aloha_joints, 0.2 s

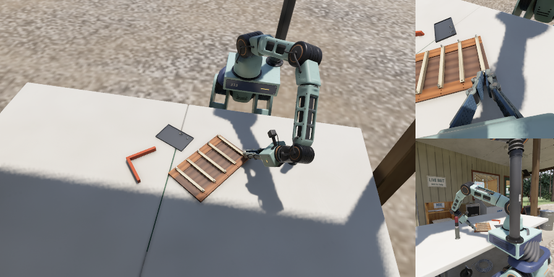R joints -37 62 -27 75 -3 86 142, 466 52 42, -45 -58 -68, -81 59 3, 7. Torso joints 279. Base. Camera 1290 -49 1035, -66 -6 -75, -15 99 5
[-0.638, 1.081, -0.465, 1.312, -0.057, 1.494, 2.474, 0.05, 0.279, 0.000, 0.000, 0.000]

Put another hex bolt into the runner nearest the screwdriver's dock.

[-0.637, 1.080, -0.464, 1.316, -0.056, 1.489, 2.473, 0.05, 0.279, 0.000, 0.000, 0.000]
